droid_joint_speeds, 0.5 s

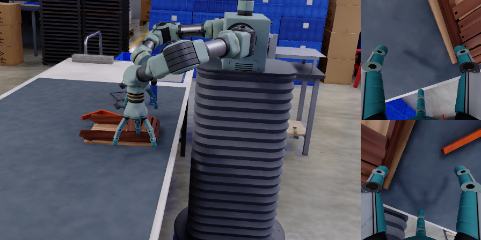R joints 83 18 -105 98 -125 88 -37, 463 -39 63, 0 0 -100, 7 -100 0, 142, tips 0 -81 147, 71 41 146, -71 41 147. L joints 90 61 -117 113 -123 77 -53, 415 335 62, -1 0 -100, 7 -100 0, 142, tips 0 82 147, 71 -41 147, -71 -41 146. Torso joints 368. Base. Camera 164 1773 652, 6 -94 -33, -100 -8 5

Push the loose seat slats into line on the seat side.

[0.00, 0.01, 0.00, 0.00, 0.00, 0.00, -0.01, 0.00, 0.000, 0.000, 0.000, 0.000, 0.000, 0.000, 0.000, 0.000, 0.000, 0.02, 0.02, 0.00, 0.01, 0.01, 0.02, -0.03, 0.00, 0.000, -0.002, -0.001, 0.000, 0.000, 0.000, 0.000, 0.000, 0.000, 0.000, 0.000, 0.000, 0.000]
